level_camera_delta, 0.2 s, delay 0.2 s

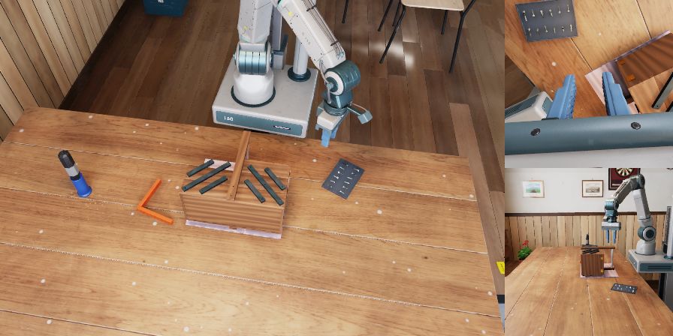R 224 895 787, 0 100 0, -58 0 -82, 30. Base. Camera 1937, 0 80 60, 100 0 0

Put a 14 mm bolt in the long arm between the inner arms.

R506500503500499500500 B500500502
